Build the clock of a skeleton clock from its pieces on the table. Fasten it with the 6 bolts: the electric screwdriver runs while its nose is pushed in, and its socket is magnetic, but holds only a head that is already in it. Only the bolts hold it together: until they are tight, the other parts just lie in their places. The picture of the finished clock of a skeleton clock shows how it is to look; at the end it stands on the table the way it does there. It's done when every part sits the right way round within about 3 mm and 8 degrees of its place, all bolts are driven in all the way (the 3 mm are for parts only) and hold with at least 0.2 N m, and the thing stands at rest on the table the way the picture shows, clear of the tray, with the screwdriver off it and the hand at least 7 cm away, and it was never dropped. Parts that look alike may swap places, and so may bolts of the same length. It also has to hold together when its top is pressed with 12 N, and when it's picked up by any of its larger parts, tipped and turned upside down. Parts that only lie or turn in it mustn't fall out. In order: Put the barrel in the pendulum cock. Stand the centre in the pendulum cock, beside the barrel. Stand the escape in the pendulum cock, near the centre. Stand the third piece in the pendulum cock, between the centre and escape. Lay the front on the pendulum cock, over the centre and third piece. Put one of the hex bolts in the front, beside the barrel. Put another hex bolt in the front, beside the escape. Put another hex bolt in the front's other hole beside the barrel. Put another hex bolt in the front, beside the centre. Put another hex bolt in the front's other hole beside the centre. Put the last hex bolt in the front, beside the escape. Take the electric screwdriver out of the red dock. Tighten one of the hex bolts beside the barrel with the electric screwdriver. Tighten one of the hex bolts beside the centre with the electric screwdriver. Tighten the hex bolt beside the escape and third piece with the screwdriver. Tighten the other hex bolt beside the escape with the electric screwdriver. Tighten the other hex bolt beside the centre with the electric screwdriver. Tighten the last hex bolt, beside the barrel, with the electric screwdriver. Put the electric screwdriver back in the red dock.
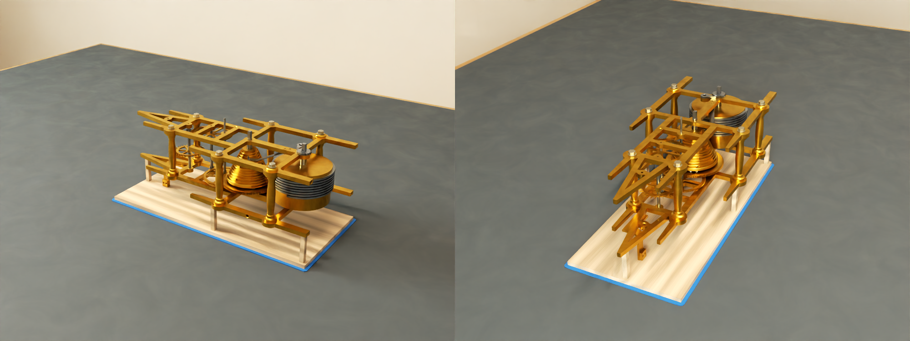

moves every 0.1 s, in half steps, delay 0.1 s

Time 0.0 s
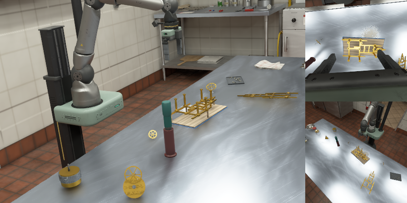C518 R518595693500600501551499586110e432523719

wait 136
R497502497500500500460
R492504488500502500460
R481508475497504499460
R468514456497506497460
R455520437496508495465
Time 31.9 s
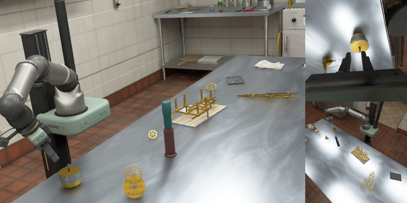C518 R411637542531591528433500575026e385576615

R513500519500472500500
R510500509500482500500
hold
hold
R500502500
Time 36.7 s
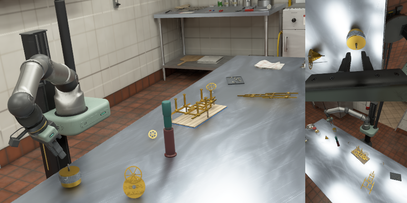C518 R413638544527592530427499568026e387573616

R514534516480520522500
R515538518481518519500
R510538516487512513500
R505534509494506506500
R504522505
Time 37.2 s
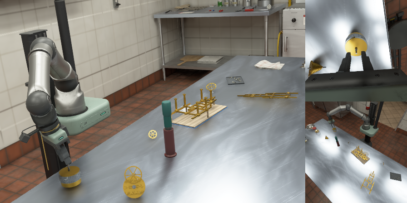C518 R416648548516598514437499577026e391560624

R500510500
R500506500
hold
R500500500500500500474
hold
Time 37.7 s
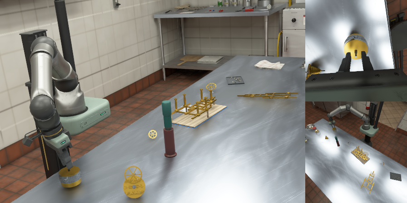C518 R416650548516598513437500577012e391560623

R500500500
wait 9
R500496500
R500488500
R500470500
R498450501
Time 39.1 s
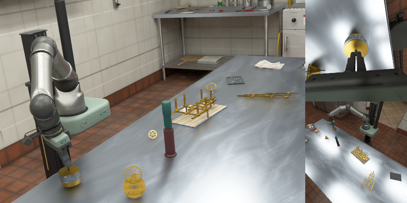C518 R416647548516598514437499578004e391560624

R498438501
R500438500
R502446499498500501500
R500462500
R498476501
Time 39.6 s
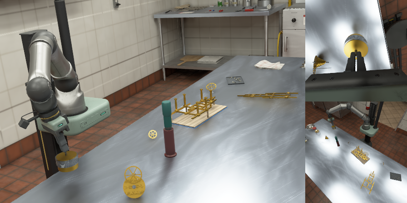C518 R416633549515598512437500577004e391555628

hold
hold
hold
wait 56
R503496501
R509496508500502500500
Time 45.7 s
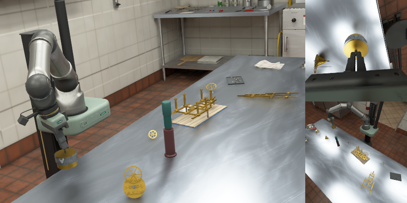C518 R417632549515598512437500578004e391554628

R519494519500506500500
R534492537500512500500
R549490555500518500500
R559488568500522500500
R566486575502524499500
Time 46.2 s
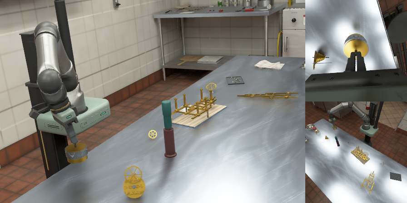C518 R427631560517598510448500585004e395545637

R571484579502524499500
R572484581500524500500
R571488579500524500500
R573490577502526499500
R572490575502526499500
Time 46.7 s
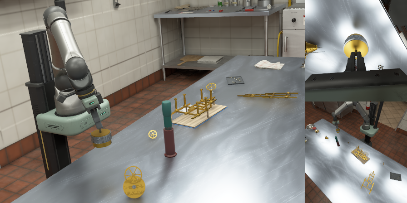C518 R449628584520598506472500596004e401533653

R571486577500524500500
R569486578500524500500
R569488578502524499500
R568490576502524499500
R570488575500524500500
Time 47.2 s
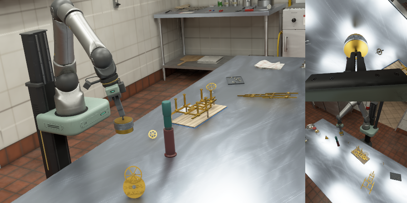C518 R468626605520598501496500600004e406527667

R571488577500524500500
R571486579500526500500
R570486580500526500500
R568486580502524499500
R569488578502524499500
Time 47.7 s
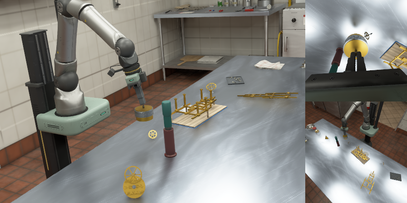C518 R485623624520598497517500599004e411524678

R570490580500526500500
R570490580500526500500
R571488577499524498500
R570490575499524498500
R570488575502526499500
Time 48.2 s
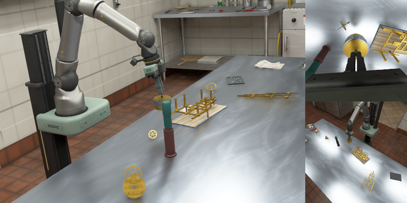C518 R505621646519598492540500592004e418525685

R569488578502526499500
R571488577500524500500
R568490576499524498500
R562500570499522498500
R542522549500516500500
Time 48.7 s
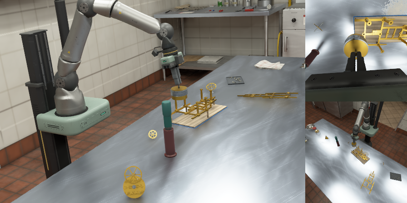C518 R523619667517598488560500580004e430529691

R524542526502510499500
R510552509
R503550503
R500542500
R499532498
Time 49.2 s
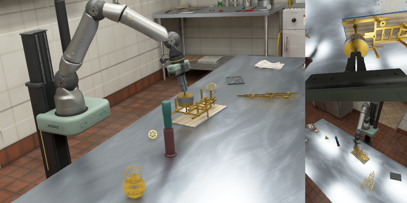C518 R527633670516598488564499577004e438533691

R497524499
R497518499
R498508501
R500500500
R500498500498500501500
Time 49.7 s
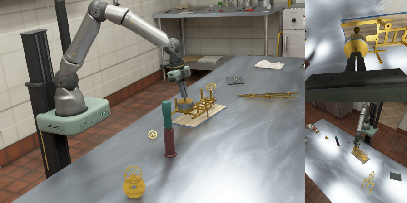C518 R527637670516598488564499577004e439535691

hold
hold
R500496500
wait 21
R498500501
hold
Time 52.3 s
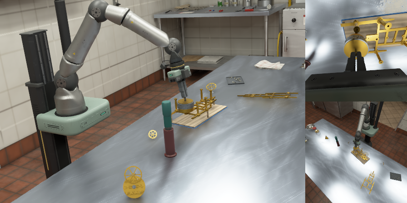C518 R526638670516598487564500577004e440535691

R501500502
R501500502
R500500500
R500500500
R500500500
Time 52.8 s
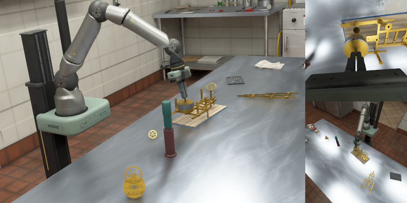C518 R527638670516598487564500577004e440535691

R500500500
R498500501499500498500
R498500501
R498500501499500496500
R498502501498500494500
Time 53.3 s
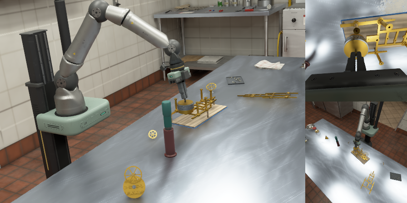C518 R526639670517598487564499577004e440535691

hold
R498500501
R500498500499500498500
hold
hold
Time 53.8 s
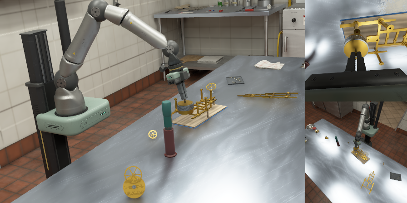C518 R526639670519597486564498577004e439534692

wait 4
R500502500500500500518
hold
hold
hold
R500496500
R500490500
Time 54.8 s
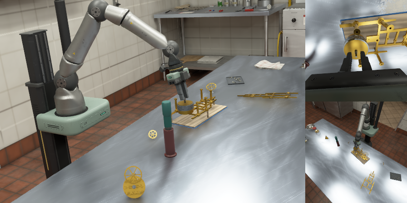C518 R526639670519597486564499577022e439534692

R500478500
R498462501
R497450503
R499446503
R500456500
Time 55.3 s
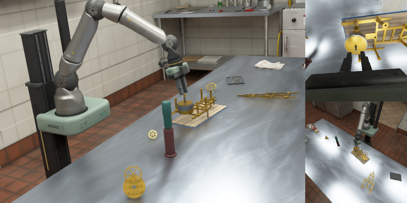C518 R526630670519597486564498577022e434531693

R500470500
R500484500
hold
hold
hold
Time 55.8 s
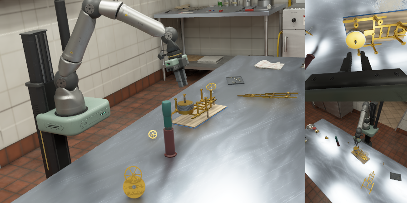C518 R526625670519597486564498577022e433530693

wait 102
R500500500500500500505
R496500493500502500500
R488502485500504500497
R473504469501508502500
R459504455501512504500
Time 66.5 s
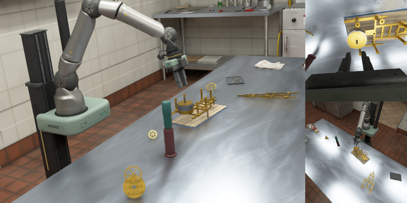C518 R524625668519597486565499576024e432530692

R447502438502514506500
R441502425503518508500
R436504418504520507500
R438504418504520505500
R439504413504520505500
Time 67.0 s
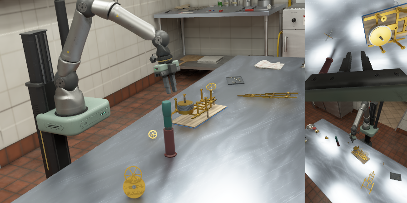C518 R509626649511598486577500564024e426528687

R440504413504520505500
R444504411501520504500
R446502411501520504500
R450504409501520504500
R451506407501520502500
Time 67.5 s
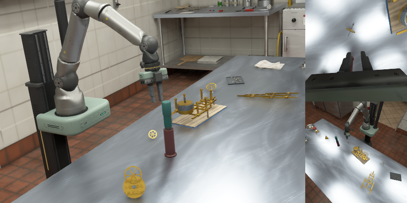C518 R493627625505599487587502549024e424529679

R457504405501520502500
R462504401499520503500
R468504401496520501500
R468502401496520501500
R472506400496520501500
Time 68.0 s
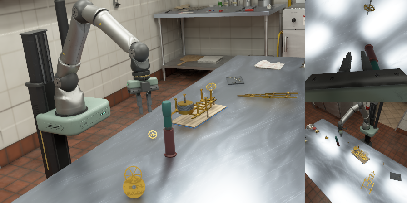C518 R482628598501599486595504531024e427534668

R478512398494520502500
R483520400492520503500
R485526401491518503500
R489530400491518505500
R492530397491518505500
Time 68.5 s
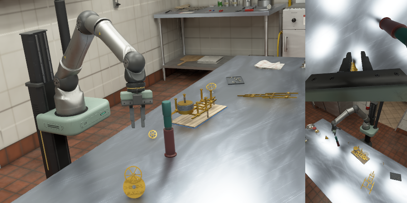C518 R477633568494598480599508511024e435548653

R495530398491518505500
R492530401491518505500
R494534413491516505500
R494536428491514505500
R497532454
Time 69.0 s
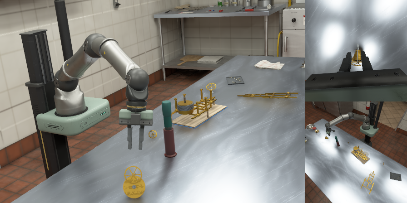C518 R475641544486596476599513495024e440571636

R500528483
R503518497497500499500
hold
hold
R500498500500500500500
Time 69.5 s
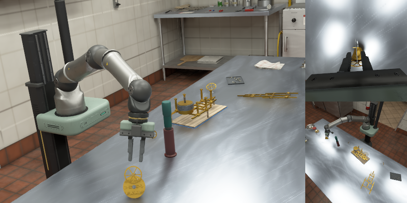C518 R475647540485595474599514493024e441575634

hold
hold
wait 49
R499508498
R498518494
R496534489
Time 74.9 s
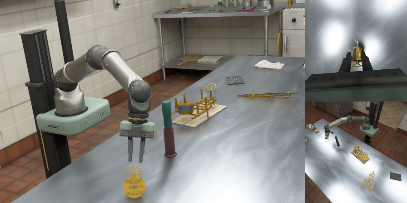C518 R475649539485595474599514493024e441576634

R495546485
R493548486
R494538489500498500500
R496524493
R496516495
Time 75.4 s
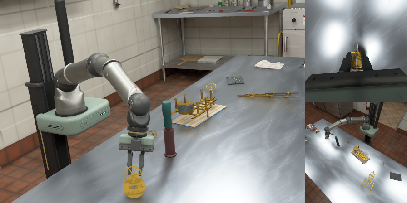C518 R473659536485595474599514494024e441583630

hold
R500502500
hold
R500502500500500500497
R500502500500500500496
hold
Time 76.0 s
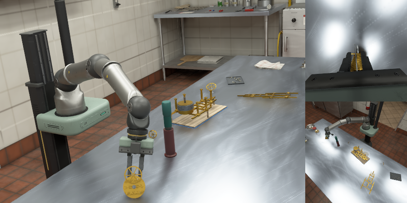C518 R473660536485595474599514494020e441584630

R500498500500500500497
hold
R500500500500500500497
hold
R500500500500500500497
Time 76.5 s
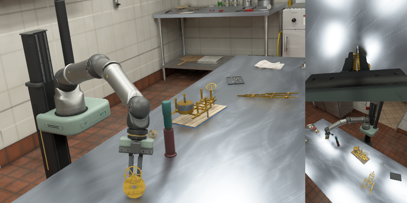C518 R473660536485595474599514494014e441584630

hold
R500500500500500500497
hold
R500500500500500500497
hold
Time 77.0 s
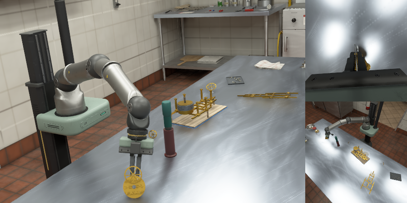C518 R473660536485595474599514494003e441584630

hold
hold
hold
R500500500500500500508
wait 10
R500496500
R498490501501498502500
R498480505501496502500
R500474517501494502500
R502472525500498500500
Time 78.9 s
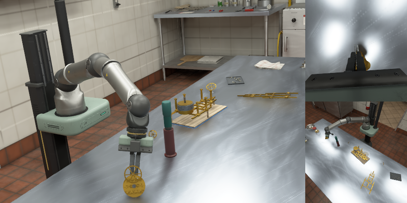C518 R473656539485596474599515497003e441580631

R507476525497510499500
R509482520496520495500
R510488516496528493500
R506488513495532491500
R505490513494534489500
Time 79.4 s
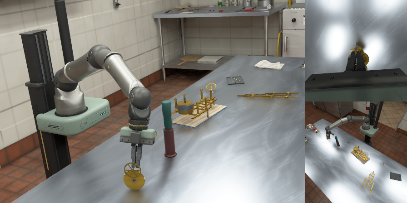C518 R475653543485596475596508474003e443575636

R502490512495532487500
R502492512496532482500
R501492508496532482500
R501492508498530482500
R499496504500530481500
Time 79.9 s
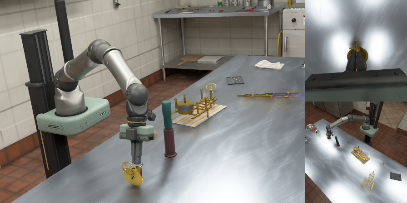C518 R475652546492597475586494449003e442570639

R498496501499530479500
R496496499501530478500
R496496499502530480500
R494496496504530480500
R494496496504530480500
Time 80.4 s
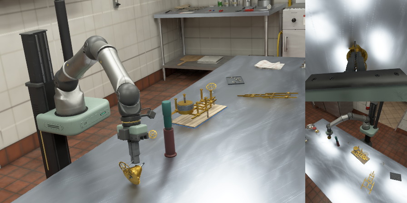C518 R474651545505597477565480426003e438566638

R492498496506528479500
R492498494506528479500
R489500493507530478500
R489500493507528478500
R488502496507528478500
